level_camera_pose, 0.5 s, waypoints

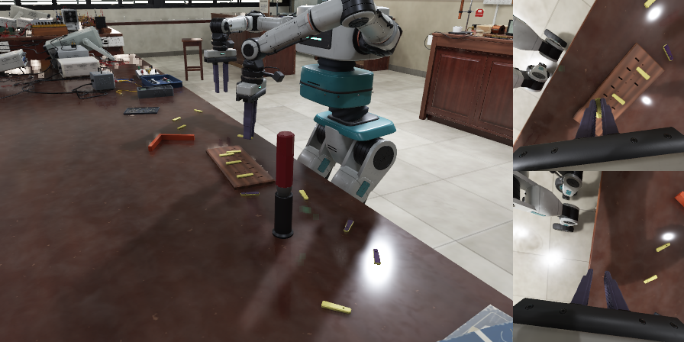R -152 371 1710, 0 100 -1, -90 0 -44, 27. L -25 397 1183, -8 100 3, -35 0 -94, 12. Base. Camera 489, 0 40 91, 100 0 0
R462593677500600499410500456027 L494599546492600503465500406012 B500500500

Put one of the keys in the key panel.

R462593678500600500410500456027 L496606529499600500524500403000
